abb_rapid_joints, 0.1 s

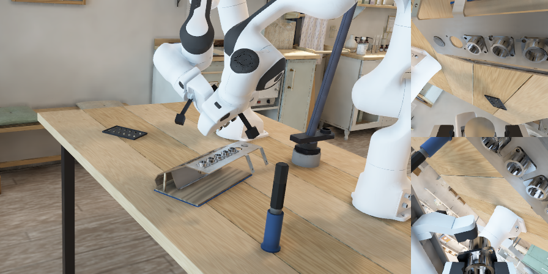R joints -23 18 59 132 67 45 -175, 438 42 225, -29 80 -53, -53 -59 -60, 24. L joints -40 2 66 139 52 55 -89, 432 70 215, -32 -59 -74, 90 5 -43, 42. Camera 1229 1119 595, -54 -78 -31, -83 55 8
T_ROB_R: MoveAbsJ [-22.5,17.7,59.0,132.1,66.9,45.4,-174.6], vmax, fine, tool0;
T_ROB_R: g_MoveTo 23.6;
T_ROB_L: MoveAbsJ [-40.4,2.0,66.2,139.5,51.8,55.1,-89.3], vmax, fine, tool0;
T_ROB_L: g_MoveTo 42.3;

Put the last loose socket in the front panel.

T_ROB_R: MoveAbsJ [-22.5,17.6,59.0,132.1,66.9,45.5,-174.6], vmax, fine, tool0;
T_ROB_R: g_MoveTo 0.3;
T_ROB_L: MoveAbsJ [-40.6,1.3,66.1,139.3,52.0,56.1,-89.4], vmax, fine, tool0;
